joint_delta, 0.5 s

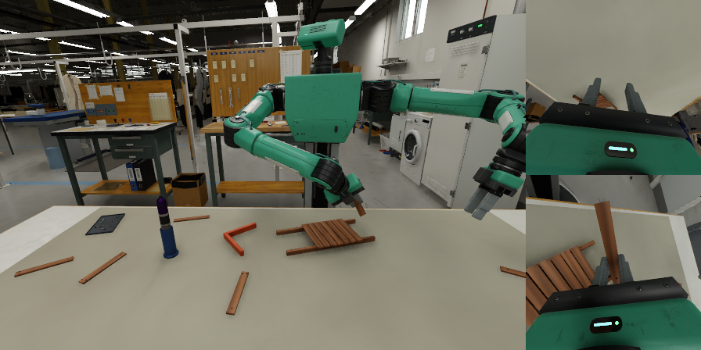R joints 77 5 -99 73 -49 68 -142, 481 162 127, -60 46 -66, -5 80 60, 19. L joints 69 76 -77 94 105 -69 97, 566 460 168, 13 -39 -91, 98 -6 17, 46. Torso joints 648. Base. Camera 1326 106 515, -90 -29 -33, -30 95 -4

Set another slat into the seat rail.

R653379334580246411658481 L525454451349359427350500 T497 B500500500
